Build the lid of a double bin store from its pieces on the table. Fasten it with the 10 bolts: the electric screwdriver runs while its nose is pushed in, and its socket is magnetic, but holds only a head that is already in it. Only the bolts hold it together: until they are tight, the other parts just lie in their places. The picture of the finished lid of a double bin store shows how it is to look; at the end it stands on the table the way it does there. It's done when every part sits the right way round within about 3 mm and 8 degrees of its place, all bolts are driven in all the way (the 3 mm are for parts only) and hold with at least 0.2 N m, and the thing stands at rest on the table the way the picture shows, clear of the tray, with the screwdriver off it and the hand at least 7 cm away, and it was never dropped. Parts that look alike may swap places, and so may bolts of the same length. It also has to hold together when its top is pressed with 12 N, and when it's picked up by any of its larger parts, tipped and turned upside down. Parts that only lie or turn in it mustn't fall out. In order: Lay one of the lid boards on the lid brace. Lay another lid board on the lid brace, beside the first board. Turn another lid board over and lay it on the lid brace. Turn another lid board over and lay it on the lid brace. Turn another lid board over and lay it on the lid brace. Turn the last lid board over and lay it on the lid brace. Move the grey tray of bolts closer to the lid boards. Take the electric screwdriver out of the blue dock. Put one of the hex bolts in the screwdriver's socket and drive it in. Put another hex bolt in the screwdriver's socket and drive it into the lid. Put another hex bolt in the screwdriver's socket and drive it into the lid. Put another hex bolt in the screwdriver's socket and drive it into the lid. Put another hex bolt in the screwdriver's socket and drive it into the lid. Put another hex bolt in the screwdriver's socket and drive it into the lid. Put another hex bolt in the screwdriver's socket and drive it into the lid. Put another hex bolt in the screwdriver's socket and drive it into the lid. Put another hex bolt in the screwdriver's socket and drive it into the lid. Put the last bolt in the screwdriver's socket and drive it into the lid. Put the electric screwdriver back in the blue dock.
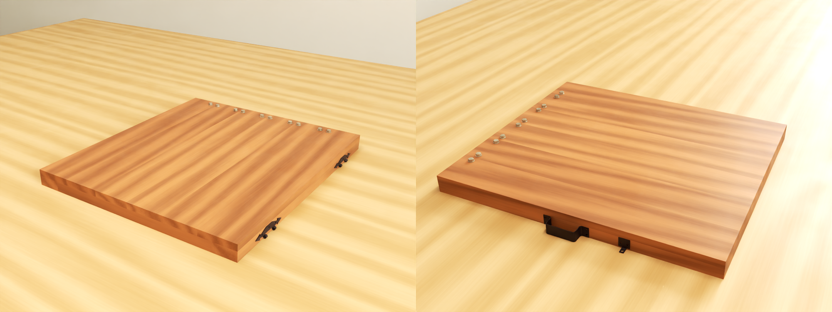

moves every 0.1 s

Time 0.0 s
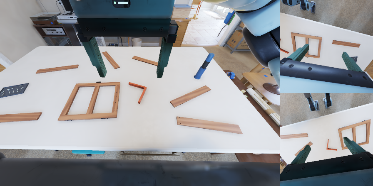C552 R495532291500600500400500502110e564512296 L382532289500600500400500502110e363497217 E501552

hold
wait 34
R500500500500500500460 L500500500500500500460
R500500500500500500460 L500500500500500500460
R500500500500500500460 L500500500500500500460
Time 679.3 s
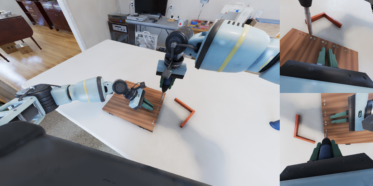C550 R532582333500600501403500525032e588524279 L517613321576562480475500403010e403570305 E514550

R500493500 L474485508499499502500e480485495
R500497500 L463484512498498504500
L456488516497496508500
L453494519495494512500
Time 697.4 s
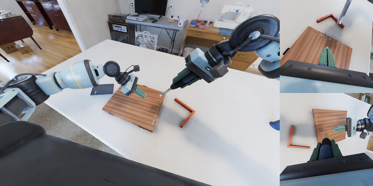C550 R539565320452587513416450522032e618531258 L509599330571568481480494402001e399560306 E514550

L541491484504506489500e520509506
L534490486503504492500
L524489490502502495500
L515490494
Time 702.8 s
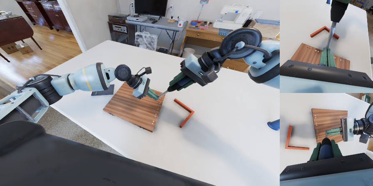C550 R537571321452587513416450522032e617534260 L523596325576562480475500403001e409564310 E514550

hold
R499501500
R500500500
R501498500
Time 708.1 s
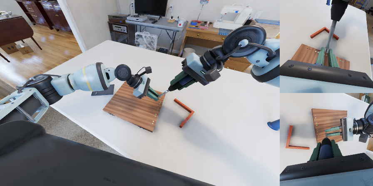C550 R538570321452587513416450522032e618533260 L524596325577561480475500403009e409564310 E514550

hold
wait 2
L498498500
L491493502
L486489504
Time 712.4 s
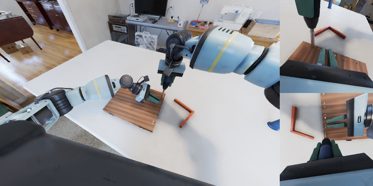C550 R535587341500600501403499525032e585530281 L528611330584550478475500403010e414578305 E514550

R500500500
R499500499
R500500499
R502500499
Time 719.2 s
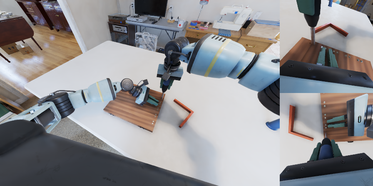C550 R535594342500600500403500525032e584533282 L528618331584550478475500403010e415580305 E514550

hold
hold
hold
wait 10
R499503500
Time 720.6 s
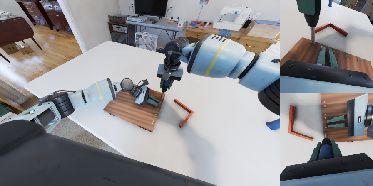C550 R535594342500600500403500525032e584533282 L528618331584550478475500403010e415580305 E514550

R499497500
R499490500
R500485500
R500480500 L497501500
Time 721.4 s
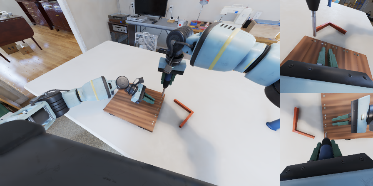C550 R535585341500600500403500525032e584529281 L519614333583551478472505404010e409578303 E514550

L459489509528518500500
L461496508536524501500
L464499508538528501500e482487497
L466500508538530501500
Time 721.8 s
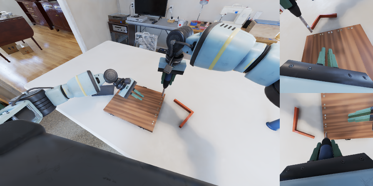C550 R535585341500600500403500525032e584529281 L502611337576562480444547432010e398573302 E514550

L469501507537531501500
L470501506536532502500
L471501506535534502500
L472502506533535502500
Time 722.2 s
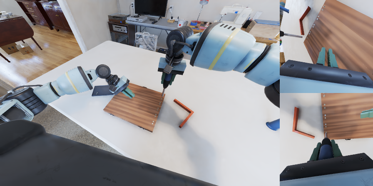C550 R535585341500600500403500525032e584529281 L489611340565574483425566499010e393569300 E514550

L473502505531536503500e492490499
L474501505530537503500
L474501506529539504500
L474502506527540504500
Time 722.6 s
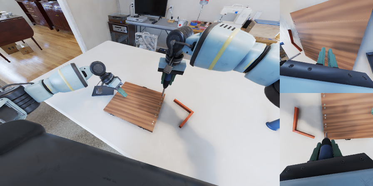C550 R535585341500600500403500525032e584529281 L477612342553584486443547567010e389566299 E514550

L473502505525540504500
L473502505524541505500e492490498
L473501505523543505500
L473501505521543505500
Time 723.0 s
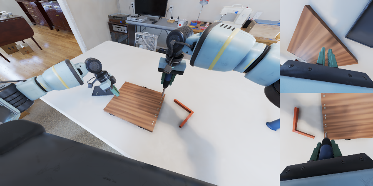C550 R535585341500600500403500525032e584529281 L465613345539591490496513599010e386562298 E514550

L473501504519544506500
L472500505518545506500
L470500506516545507500e492490497
L470500506514545507500
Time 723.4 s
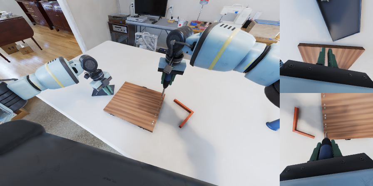C550 R535585341500600500403500525032e584529281 L452613347525597494559490580010e383559297 E514550

L470499506512546507500
L468499507511547508500
L465499508509546509500
L463500508507544509500
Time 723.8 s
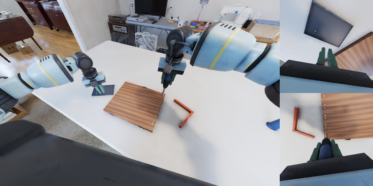C550 R535585341500600500403500525032e584529281 L438612350510600498597491520010e380556295 E514550

L464501508504539508500e492491494
L468503507502531506500
L481507504501517503500
L492511501
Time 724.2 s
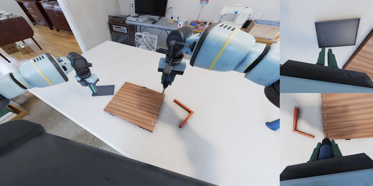C550 R535585341500600500403500525032e584529281 L425615353501600500597499475010e377554293 E514550

L498506500
hold
L500500500501500500500
hold
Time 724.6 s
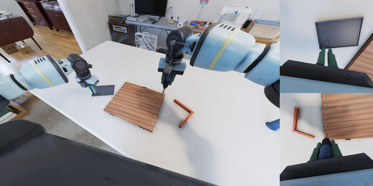C550 R535585341500600500403500525032e584529281 L424616353500600500597500475010e377555293 E514550

hold
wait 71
L501501500500500500497
L501506504
L502510507
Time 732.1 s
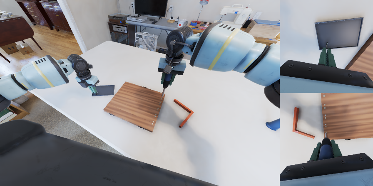C550 R535585341500600500403500525032e584529281 L424617354500600501597500475003e378555293 E514550

L502512507500500500497
L502511506
L501508504500500500500
L500505501
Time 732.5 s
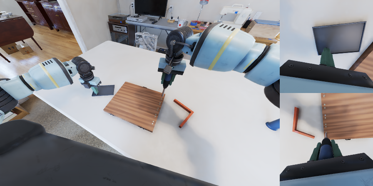C550 R535585341500600500403500525032e584529281 L425622357500600500597500475000e380557295 E514550

L500503500
hold
hold
hold
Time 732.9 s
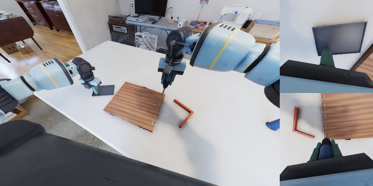C550 R535585341500600500403500525032e584529281 L425622357500600500597500475000e380558295 E514550

hold
hold
hold
hold
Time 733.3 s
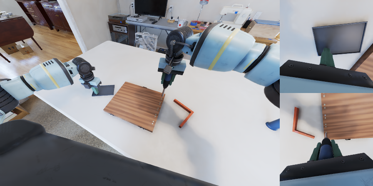C550 R535585341500600500403500525032e584529281 L425622357500600500597500475000e380558295 E514550

L501501501
L502501506
L503501509
L504501510
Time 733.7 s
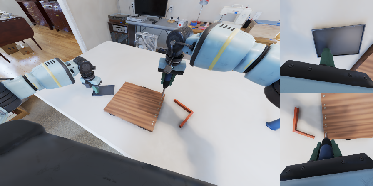C550 R535585341500600500403500525032e584529281 L426622359500600500597500475000e382558296 E514550

L502499507500500500514
L501494502500500500510
L498489496
L496487489
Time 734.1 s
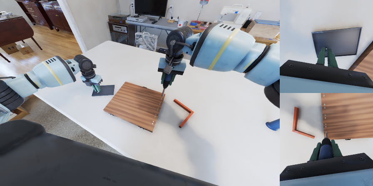C550 R535585341500600500403500525032e584529281 L426620360500600500597500475010e382557297 E514550

L495489486
L496492488
L498495492
hold
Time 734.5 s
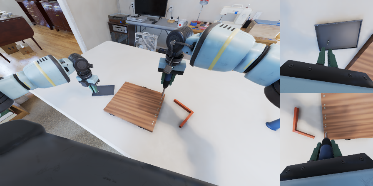C550 R535585341500600500403500525032e584529281 L425616355500600500597500475010e378555293 E514550

hold
hold
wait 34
R500496500 L500502501
R501488499 L501507504500501500500
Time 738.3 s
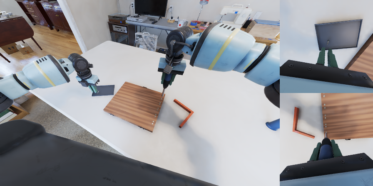C550 R535585341500600500403500525032e584529281 L425617355500600500597500475010e378556294 E514550

R502481494501500503500 L502512507
R503478483503501511500 L503515507500501500500
R505480475504500518500 L502513505
R505483472505500522500 L502510502
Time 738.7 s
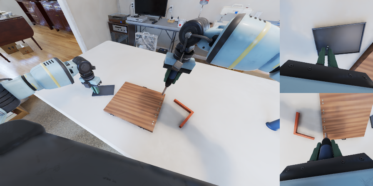C550 R537577335485599504404485525032e597528275 L426622358500600500597500474010e381558295 E514550

R503486473505500523500 L501507501
R502488475505500520500 L500504500
R503490478504500516500 L499501500500501500490
R503492482502500511500
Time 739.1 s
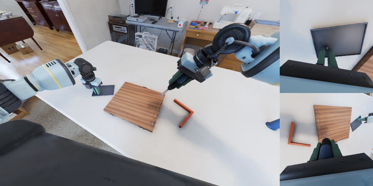C550 R538571324457590512413455522032e615534263 L426624358500600500596500473005e381559296 E514550

R502494488501500507500 L500500500500500500500
R500497495
hold
R500499500
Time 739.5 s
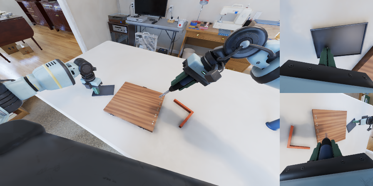C550 R538570321452587513416450522032e618535260 L426624358500600500596500473001e381559296 E514550

hold
hold
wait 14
L501493499
L504484498500498500500e498491501
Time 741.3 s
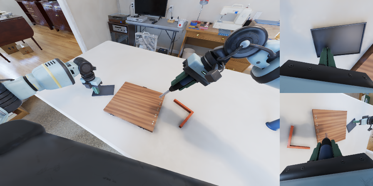C550 R539570321452587513416450522032e618535260 L426622358500600500597500474001e381559295 E514550

L517481495499486498500
L531483491498472495500
L538488488496462493500
L539492487494457492500
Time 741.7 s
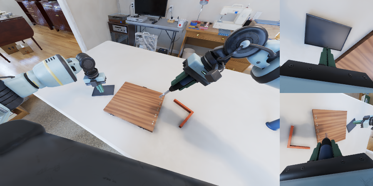C550 R538570321452587513416450522032e618535260 L439615353509600498598492519001e383557297 E514550

L537495487493455493500
L534495488491454493500e505503504
Re500497500 L532494490490455493500
L530494491488455494500
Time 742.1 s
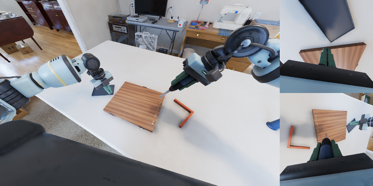C550 R538569321452587513416450522032e618535259 L455612348522597495562491578001e385559299 E514550

L528495491487455494500
L528496490485455495500
L527496491484456495500
L526496491483457495500
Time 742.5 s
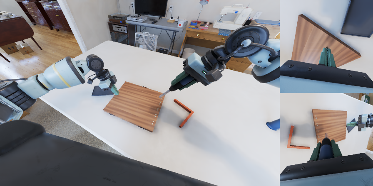C550 R538569321452587513416450522032e618534259 L467611344534594491499510600001e388562300 E514550

L525496490481457495500e504504501
L525496490479458496500
L525495491478458497500
L526495491477459497500
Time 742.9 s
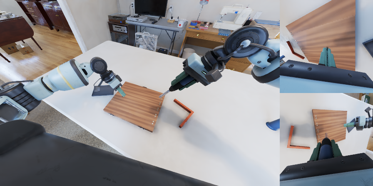C550 R538570321452587513416450522032e618534259 L478609340546588488442540571001e391565300 E514550

L527495491476460497500
L527495491475461497500e506504502
L527495491473462497500
L527495491471462498500
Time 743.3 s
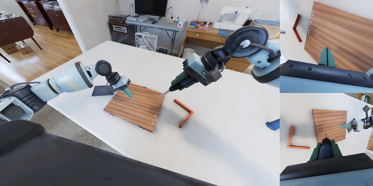C550 R539570321452587513416450522032e618534259 L490607336557581485420559508001e394567301 E514550

L528495491470463499500
L529494490470464499500
L530493490469465499500e509505504
L531493490467466499500
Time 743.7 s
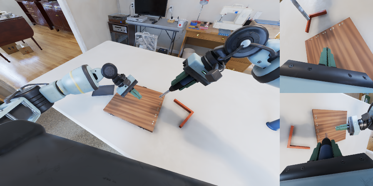C550 R538569321452587513416450522032e618534259 L503604332567572482434547441001e398570303 E514550

L534493489466468499500
L536494487466470499500
L535493487470474500500
L532491489475479500500
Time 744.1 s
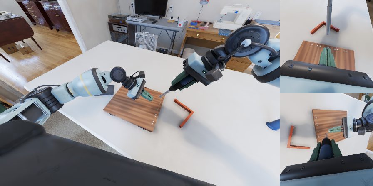C550 R538569321452587513416450522032e618534259 L518600326575563480468508406001e406573305 E514550

L523489493485488500500
L513490496495496500500
L505493498
Le500495501
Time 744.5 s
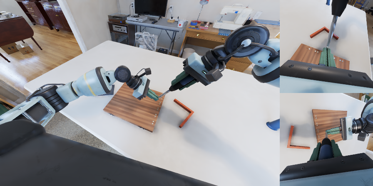C550 R538569321452587513416450522032e618534259 L523597324577561480475500403001e410573307 E514550

hold
hold
hold
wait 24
R499500500
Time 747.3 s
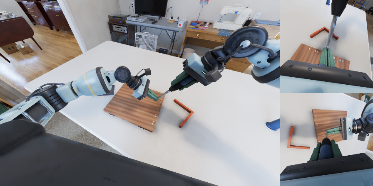C550 R539570321452587513416450522032e618534259 L523598324577561480475500403001e410573307 E514550

R498502499
R498503499
R498502500
R498500501
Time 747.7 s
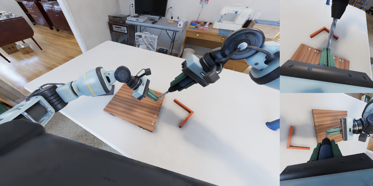C550 R538571321452587513416450522032e618535260 L523598324577561480475500403001e410573307 E514550

R498500501
hold
R500500501
R500501500
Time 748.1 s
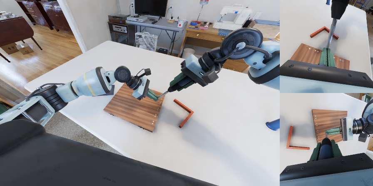C550 R537571321452587512416450522032e618535260 L523598325577561480475500403001e410573307 E514550

R500501499
R500500498
R499500498
R498501500
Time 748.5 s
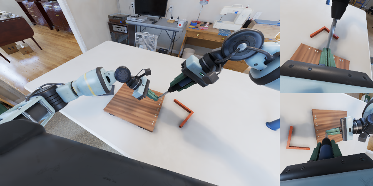C550 R537571321452587513416450522032e618535260 L523598324577561480474500403001e410573307 E514550

R497502501
R497504501
R497505501
hold
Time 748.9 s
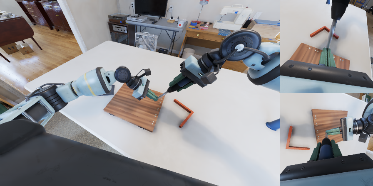C550 R537572321452587513416450522032e618535260 L523598325576562480475500403001e410573307 E514550

R498503500
hold
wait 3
R500500500
R501498500
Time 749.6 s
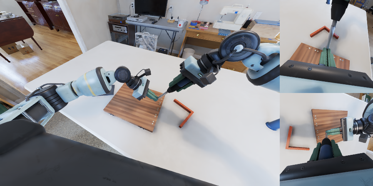C550 R537572321452587513416450522032e618536260 L523598325576562480475500403001e410573307 E514550

R501498500
R501498500
hold
hold
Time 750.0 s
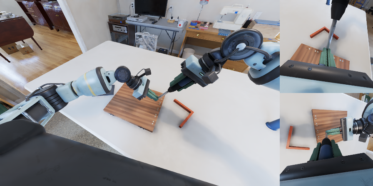C550 R537571321452587513416450522032e618535260 L523598325577561480475500403001e410573307 E514550

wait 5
R500499499
R501497499
R502496499
hold
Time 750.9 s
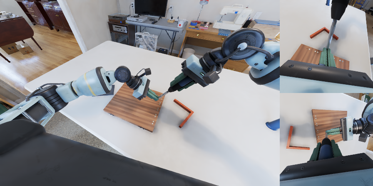C550 R538571321452587513416450522032e618535260 L524597324577561480475500403001e410573307 E514550

R500498500
R499500501
hold
R500501500
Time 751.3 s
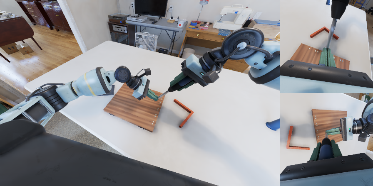C550 R538571321452587513416450522032e618535260 L523598324577561480475500403001e410573307 E514550

R501501500
R501501499
R500500498
R499499498
